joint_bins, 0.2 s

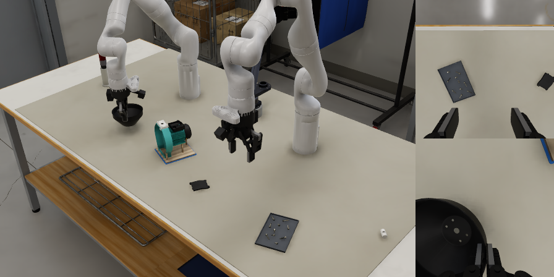R joints -8 38 -32 101 28 55 99, 477 -254 103, -8 -8 -99, 68 72 -12, 4. L joints -8 26 7 77 -3 77 16, 542 439 281, 0 0 -100, 0 -100 0, 63. Camera 1416 1238 1095, -57 -61 -54, -71 70 -4

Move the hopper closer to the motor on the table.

143 131 128 127 128 127 114 0 128 128 128 128 128 128 128 189
